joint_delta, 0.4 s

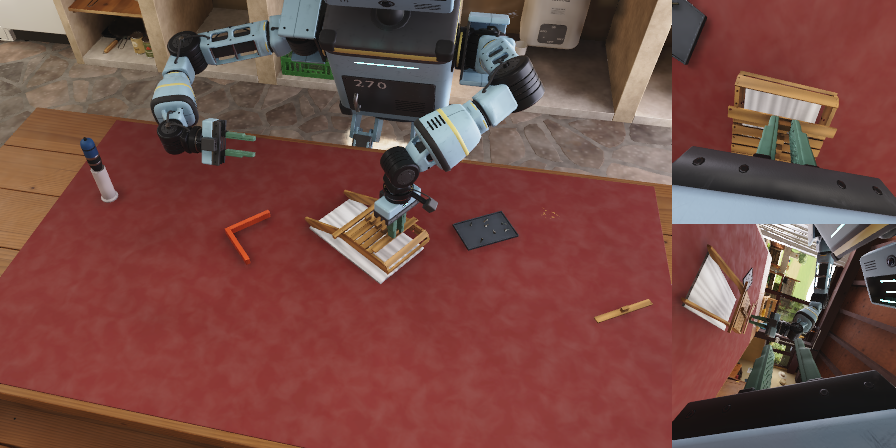R joints 86 78 -67 97 -5 72 -40, 454 -297 241, 0 100 0, -50 0 86, 30. L joints 143 15 -127 87 -64 63 -66, 553 95 118, 0 0 -100, 83 -56 0, 17. Torso joints 370. Base. Camera 1556 206 1241, -65 -17 -74, -22 97 -3

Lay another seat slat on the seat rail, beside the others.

L490501498495498495500493
